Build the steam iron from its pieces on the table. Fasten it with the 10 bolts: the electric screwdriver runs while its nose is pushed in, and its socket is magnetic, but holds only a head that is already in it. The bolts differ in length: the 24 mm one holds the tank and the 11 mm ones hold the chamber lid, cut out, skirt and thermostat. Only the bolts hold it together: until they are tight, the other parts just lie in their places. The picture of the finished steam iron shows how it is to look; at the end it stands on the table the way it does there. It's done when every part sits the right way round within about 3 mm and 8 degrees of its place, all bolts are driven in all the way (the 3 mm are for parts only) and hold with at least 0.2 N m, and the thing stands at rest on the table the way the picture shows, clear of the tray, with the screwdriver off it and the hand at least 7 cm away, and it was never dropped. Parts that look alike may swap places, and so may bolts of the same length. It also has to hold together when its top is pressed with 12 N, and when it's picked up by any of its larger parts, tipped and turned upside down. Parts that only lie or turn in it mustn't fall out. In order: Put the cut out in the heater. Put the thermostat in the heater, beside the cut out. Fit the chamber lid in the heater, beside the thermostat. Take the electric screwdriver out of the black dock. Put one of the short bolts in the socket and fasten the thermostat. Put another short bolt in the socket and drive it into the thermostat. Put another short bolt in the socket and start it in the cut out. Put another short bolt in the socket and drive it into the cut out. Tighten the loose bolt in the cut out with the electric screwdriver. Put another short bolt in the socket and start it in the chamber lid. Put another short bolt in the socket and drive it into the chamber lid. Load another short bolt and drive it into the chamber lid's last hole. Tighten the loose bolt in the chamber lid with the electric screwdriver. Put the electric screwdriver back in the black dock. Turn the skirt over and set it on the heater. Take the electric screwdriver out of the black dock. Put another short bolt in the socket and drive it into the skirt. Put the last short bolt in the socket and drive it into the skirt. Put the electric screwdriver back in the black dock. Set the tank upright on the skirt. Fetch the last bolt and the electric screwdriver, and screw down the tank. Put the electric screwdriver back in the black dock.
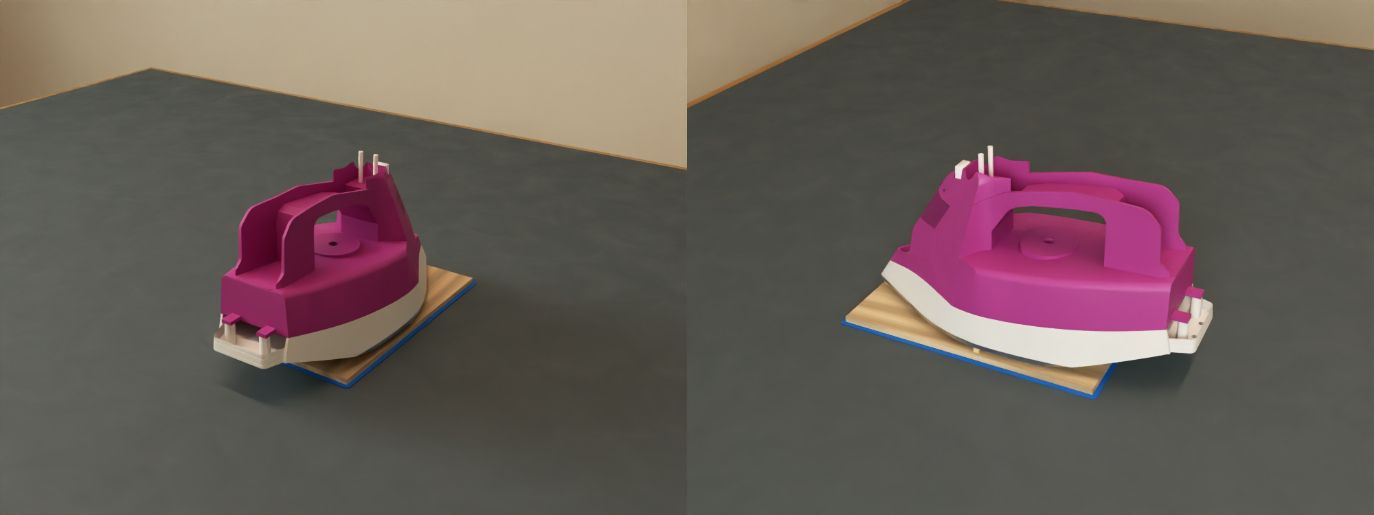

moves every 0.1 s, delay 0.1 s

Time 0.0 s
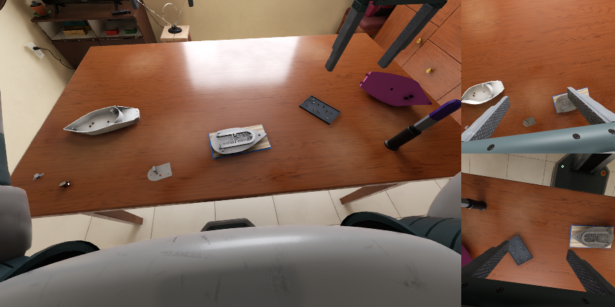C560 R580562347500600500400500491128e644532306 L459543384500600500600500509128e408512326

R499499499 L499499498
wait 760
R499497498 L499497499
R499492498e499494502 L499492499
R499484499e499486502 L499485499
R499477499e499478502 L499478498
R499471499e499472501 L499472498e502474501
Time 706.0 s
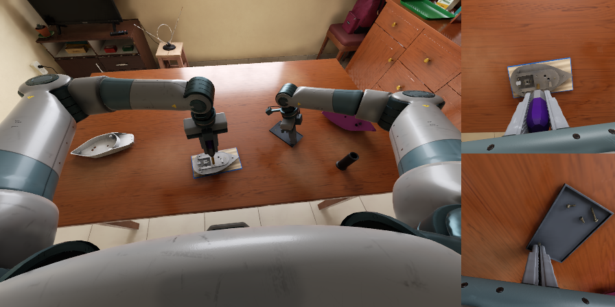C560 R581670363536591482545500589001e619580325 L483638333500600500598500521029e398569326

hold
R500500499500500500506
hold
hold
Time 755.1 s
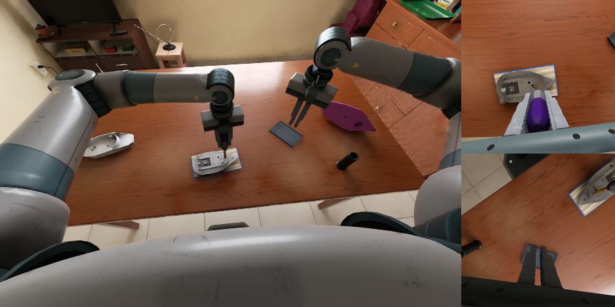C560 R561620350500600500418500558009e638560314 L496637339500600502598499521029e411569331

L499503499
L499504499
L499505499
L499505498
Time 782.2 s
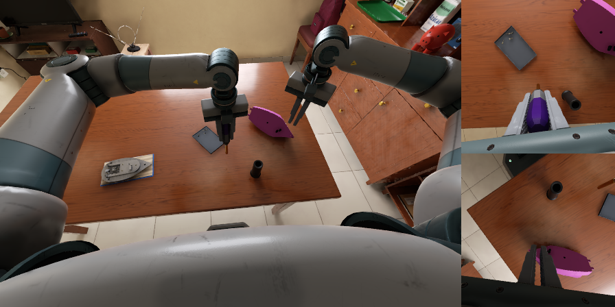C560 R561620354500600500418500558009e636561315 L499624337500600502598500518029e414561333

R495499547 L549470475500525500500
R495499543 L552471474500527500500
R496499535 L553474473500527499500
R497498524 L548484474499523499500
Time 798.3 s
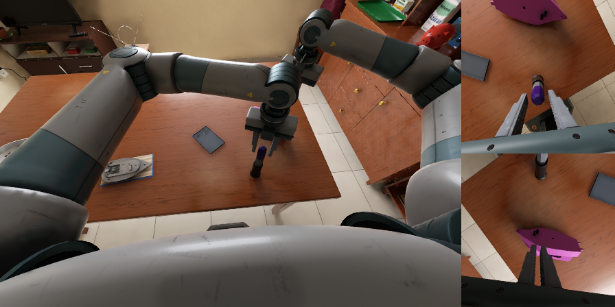C560 R559620375500600500418500558009e626561324 L529621322502600502595499469046e445558337

L450467510499493500500
L439472513499491500500
L434478513499489500500
L433480514500487501500
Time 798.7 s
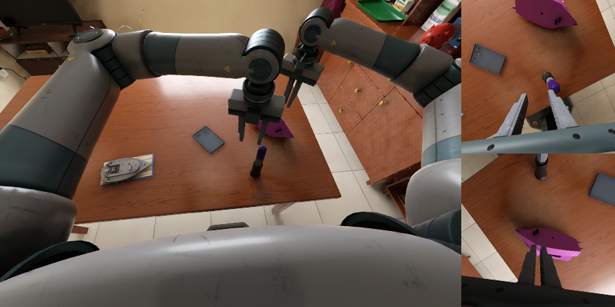C560 R559620375500600500418500558009e626560324 L515609326502600501597498476046e431551337

L433482514500486501500
L433484514500484501500
L433485514499483500500
L433486515499481500500
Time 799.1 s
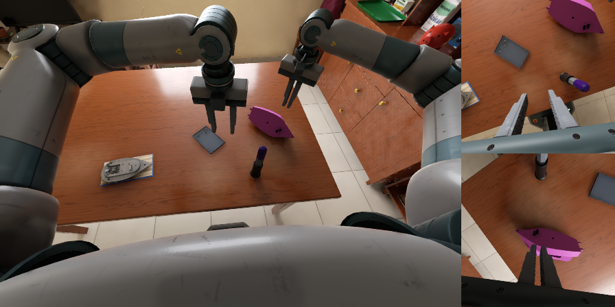C560 R559620375500600500418500558009e627560324 L493603331502600502600499491046e409548332

L433486516499479500500
L433487516500478501500
L433487516500478501500
L433488516500478501500
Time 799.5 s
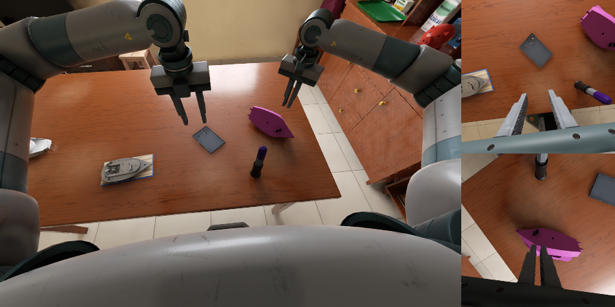C560 R559620375500600500418500558009e627560324 L471599337502600501599498515046e388546323

L433488515499479501500
L432489515499479501500
L432489516500481501500
L432489516500482500500e463493463
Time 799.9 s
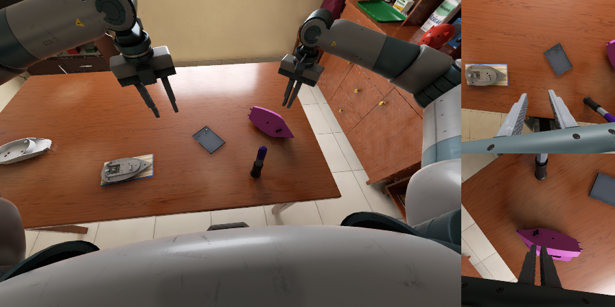C560 R559620375500600500418500558009e627560324 L449595343501600500592499539046e372545311

L432489516500484500500e466484463
L432488515500486500500
L433488515501488501500
L434490515501490501500
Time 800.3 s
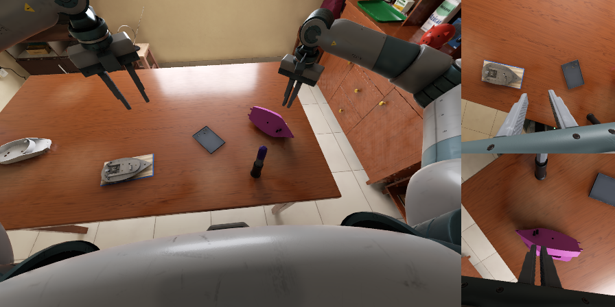C560 R559620375500600500418500558009e627560324 L426592349501600500583499556046e359542298

L438491516500491501500
L447492514500493501500
L460494509500495501500
L476496504
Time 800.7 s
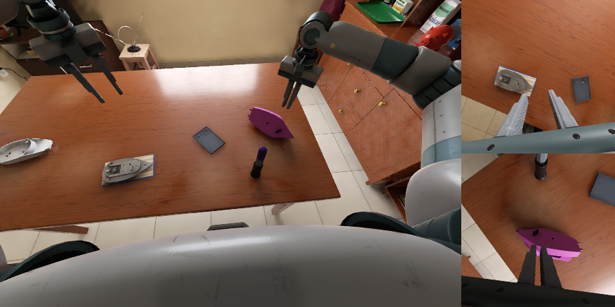C560 R559621375500600500418500558009e627561324 L406590355501600500576499565046e353542290

hold
hold
hold
hold
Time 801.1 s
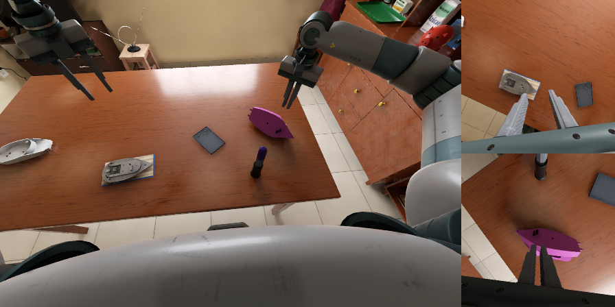C560 R559621375500600500418500558009e627561324 L399589356501600500575499567046e351542288

hold
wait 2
B500503500
B500510500
B500520500
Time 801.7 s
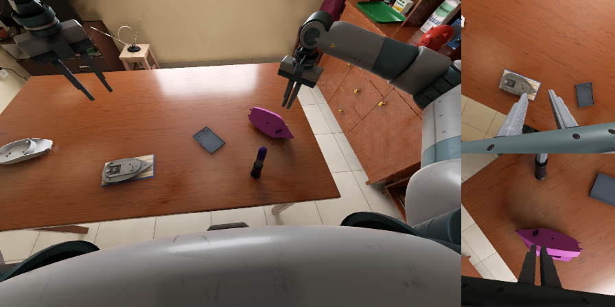C560 R559621375500600500418500558009e627561324 L399589356500600501575499567046e351542288

B500531499
B500541499
L496501499 B500550499
B500557499
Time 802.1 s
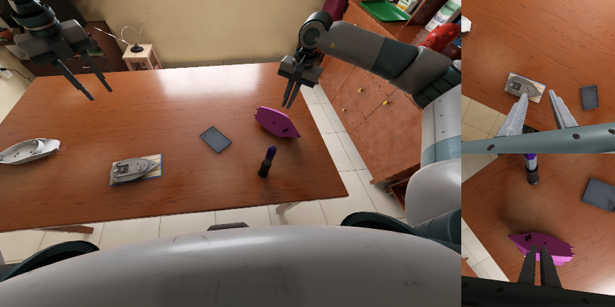C560 R559621375500600500418500558009e626561324 L399589356500600501575500567046e350542287

B500562499
B500567499
B500570499
B500572499
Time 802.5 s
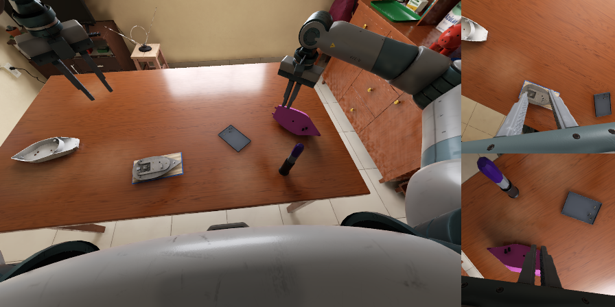C560 R559621375500600500418500558009e627561324 L399589356500600501575499567046e351542288

B500571499
B500570499
B500567499
B500562499
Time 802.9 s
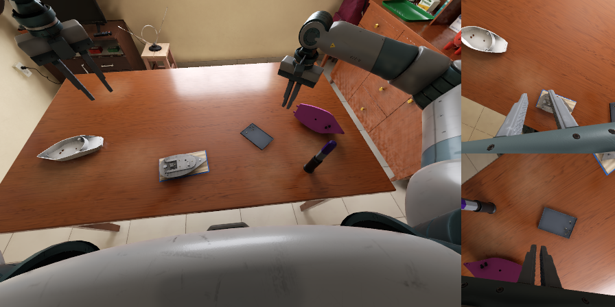C560 R560621375500600500418500558009e628561324 L399589356501600501575499567046e352542288

B500555499
B500547499
B500539499
B500529499
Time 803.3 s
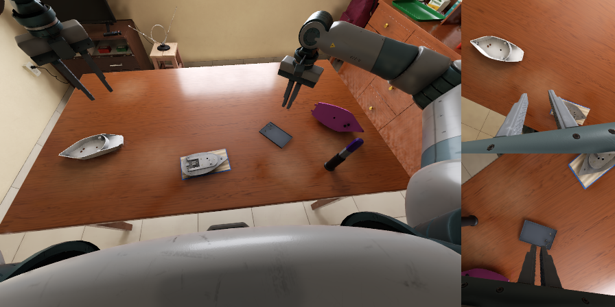C560 R560621375500600500418500558009e628561324 L400589356501600501575499567046e352542288

B500519500
B500509500
hold
hold
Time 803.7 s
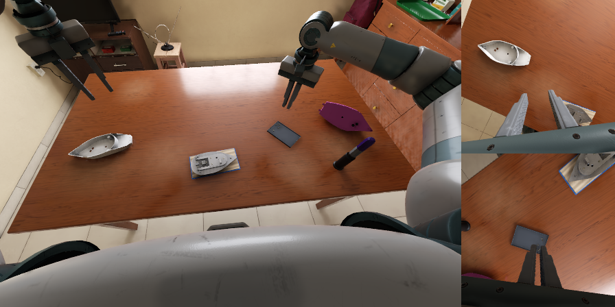C560 R560621375500600500418500558009e629561324 L400589356501600501575499567046e353542288

hold
hold
hold
hold
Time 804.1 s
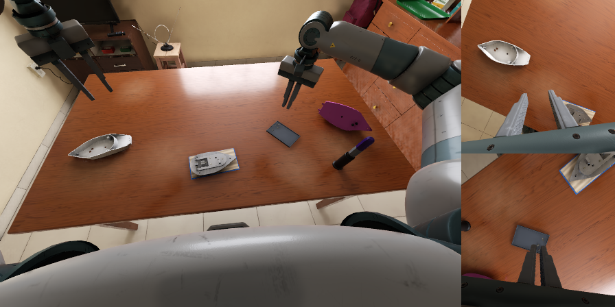C560 R559621375500600500418500558009e627561324 L399589356500600501575499567046e351542288

hold
hold
hold
hold
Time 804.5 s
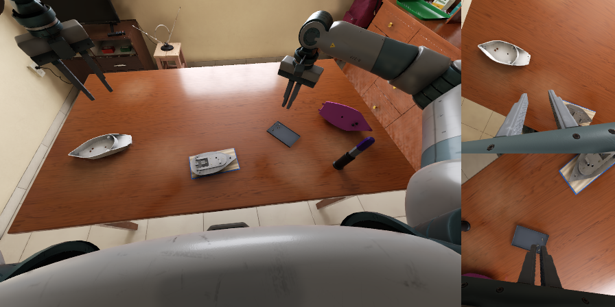C560 R559621375500600500418500558009e627561324 L399589356500600501575499567046e351542288

hold
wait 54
L495505499500498501500
L488513499500496501500
L477526499499492503500
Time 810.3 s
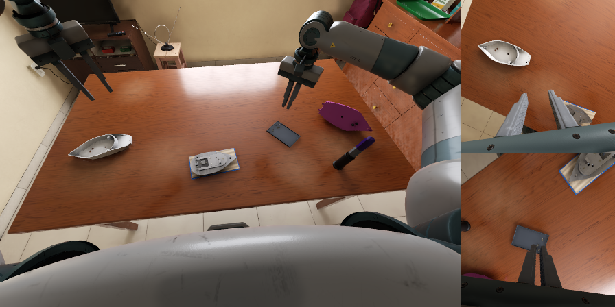C560 R559621375500600500418500558009e627561324 L399590356500600501574500567046e351542288

L469535500499489504540
L462543500499484506540
L459547500499479508540
L457549499499474510540
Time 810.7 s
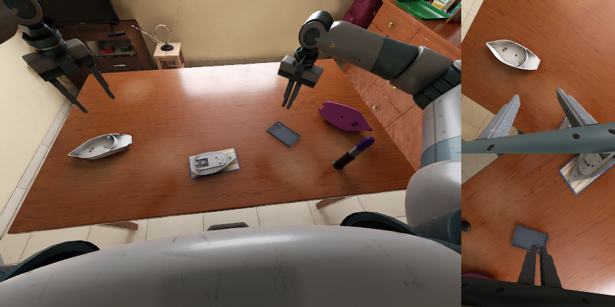C560 R559621375500600500418500558009e627561324 L388602357495600499564504577091e349546285

L456550499500470512537
L456550499501467514500
L456549500503465516500
L457549499504465517500
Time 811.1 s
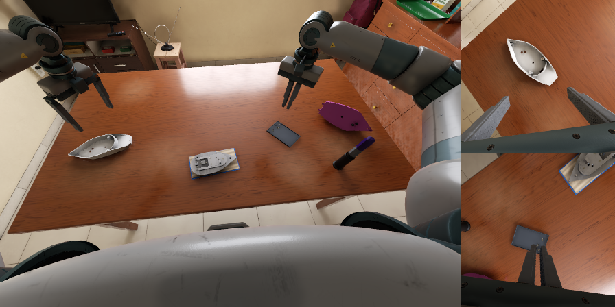C560 R559621375500600500418500558009e627561324 L373619357483598494532511594128e348552283

L457548499505466517500
L458549498506469515500
L458550498506473514500e506519506
L460550498506479512500
